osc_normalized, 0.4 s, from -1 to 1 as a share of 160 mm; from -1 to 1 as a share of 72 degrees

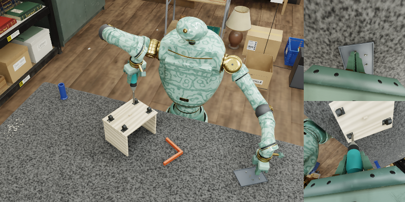R 418 -238 1099, -12 -21 -97, 86 -51 0, 37. L 530 493 775, 0 0 -100, 98 19 0, 2. Base. Camera 1602 268 2087, -71 -24 -66, -33 94 2

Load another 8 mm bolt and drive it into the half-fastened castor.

[0.020, -0.001, -0.005, 0.000, 0.000, 0.000, 1.00, 0.000, 0.000, 0.000, 0.000, 0.000, 0.000, 0.99, 0.000, 0.000, 0.000]
